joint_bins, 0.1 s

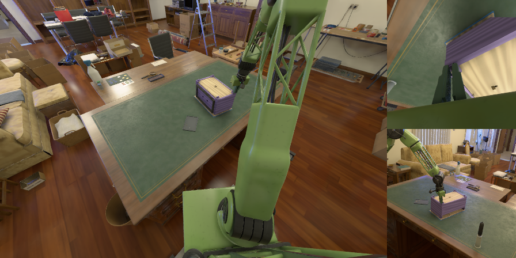R joints 15 35 108 8 29 -29, 819 -194 166, 15 2 -99, -13 99 0, 6. Torso joints 580. Base. Head -5 50. Camera 17 188 737, 64 -6 -77, -9 -100 0

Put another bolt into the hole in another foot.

128 128 129 129 125 127 0 128 128 128 128 128 128
